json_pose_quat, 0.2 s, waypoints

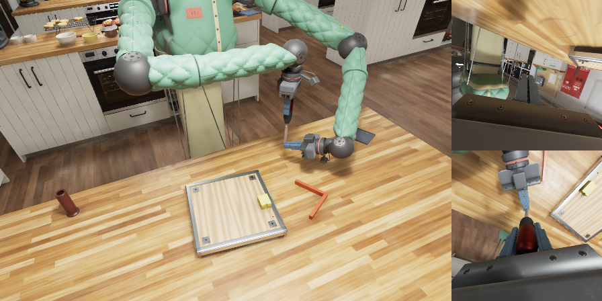R 630 152 276, 0 -1 -100, 67 -74 0, 32. L 638 158 107, -74 -62 -26, 64 -77 0, 2. Base. Camera 1390 -357 821, -74 24 -63, 36 93 -7
{"right": {"position": [0.630, 0.152, 0.276], "rotation": [0.003, 0.933, 0.359, -0.004], "gripper": 0.032}, "left": {"position": [0.638, 0.158, 0.107], "rotation": [0.207, 0.746, 0.272, -0.572], "gripper": 0.002}, "base": [0.000, 0.000, 0.000]}

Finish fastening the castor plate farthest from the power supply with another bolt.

{"right": {"rotation": [0.004, 0.933, 0.359, -0.003], "gripper": 0.000}, "left": {"position": [0.638, 0.157, 0.107], "rotation": [0.207, 0.745, 0.272, -0.573], "gripper": 0.017}}
